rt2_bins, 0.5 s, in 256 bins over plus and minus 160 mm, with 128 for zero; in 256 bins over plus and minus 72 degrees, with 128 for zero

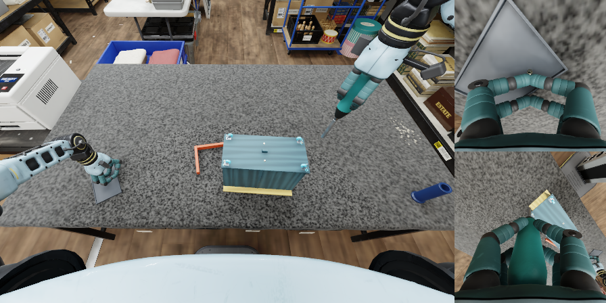R 454 -288 1160, 1 1 -100, -70 71 0, 6, tips 22 -10 128, 19 12 129, -19 5 127, -19 -8 128. L 437 473 760, -4 -13 -99, 97 -26 0, 0, tips 19 5 108, 19 -5 109, -19 -6 108, -19 5 109. Base. Head 0 58. Camera 123 0 1459, 53 0 -85, 0 -100 0

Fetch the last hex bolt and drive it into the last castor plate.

0 128 128 128 128 128 128 255 128 128 128 128 128 128 128 128 128 128 128 128 123 130 128 128 128 98 255 128 128 128 128 128 128 128 128 128 128 128 128 128 128 128 128 128
